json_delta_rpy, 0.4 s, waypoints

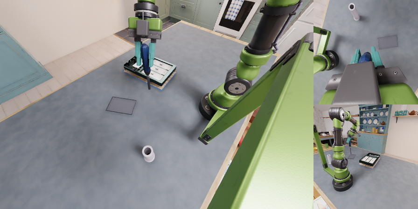R 282 223 286, -25 39 -89, 85 53 -1, 33. Camera 27 448 533, 36 -41 -84, -75 -67 0

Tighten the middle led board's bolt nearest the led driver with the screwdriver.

{"arm": {"position": {"x": 112.8, "y": -119.8, "z": -27.4}, "rotation": {"roll": 0.9, "pitch": -0.1, "yaw": -17.0}, "grip": 0.00}}
